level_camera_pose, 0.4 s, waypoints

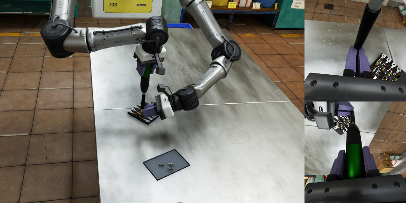R 26 574 1000, -14 96 23, -85 0 -52, 31. L 43 764 996, -91 41 -6, -6 0 100, 4. Base. Camera 867, 5 58 81, 100 -9 0
R506644500486596523415500448031 L511691499409541494494500600004 B500500500

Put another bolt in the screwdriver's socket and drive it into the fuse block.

R506643500486596523414500448000 L511691499409541494494500600019
